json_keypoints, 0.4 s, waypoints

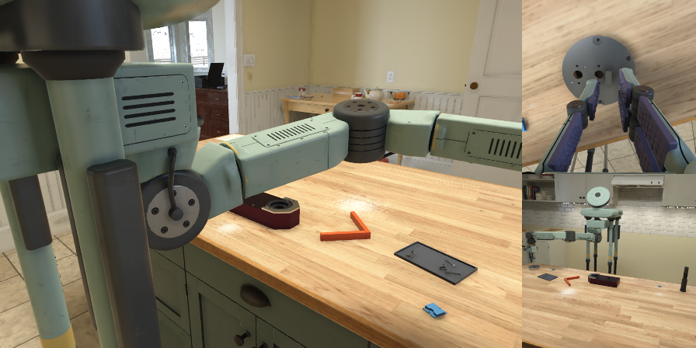R 655 -458 835, 0 0 -100, -35 -94 0, 22. Base. Camera -3 -406 1222, 69 65 -32, 68 -73 -1
{"arm": {"points": [655.1, -457.9, 955.5, 662.2, -438.4, 835.4, 647.4, -477.5, 835.5]}, "base": [0.0, 0.0, 0.000]}

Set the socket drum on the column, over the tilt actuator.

{"arm": {"points": [656.1, -457.9, 946.8, 663.1, -438.3, 826.7, 648.6, -477.5, 826.8]}, "base": [0.0, 0.1, 0.000]}
